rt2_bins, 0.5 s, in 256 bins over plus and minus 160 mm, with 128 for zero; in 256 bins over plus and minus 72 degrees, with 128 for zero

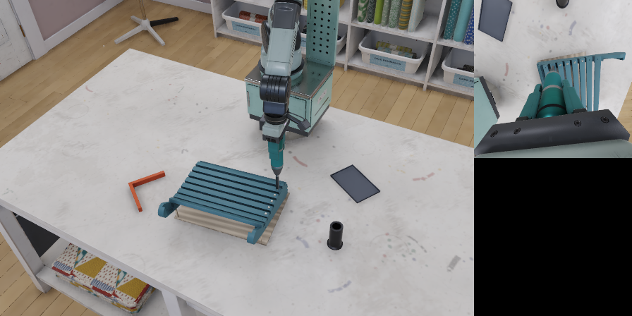R 398 163 262, 0 0 -100, 99 14 0, 37. Camera 1338 677 1272, -59 -41 -69, -51 85 -7

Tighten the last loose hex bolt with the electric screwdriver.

0 128 128 126 128 128 128 180
